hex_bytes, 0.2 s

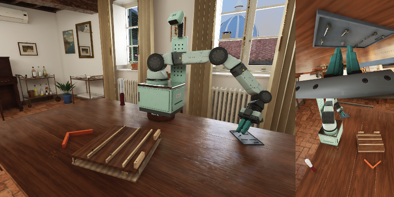R 488 372 769, -61 70 -37, 52 0 -85, 13. Camera 406, 0 24 97, 100 1 0

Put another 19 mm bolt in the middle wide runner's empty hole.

80A8048197F47F47FADB7
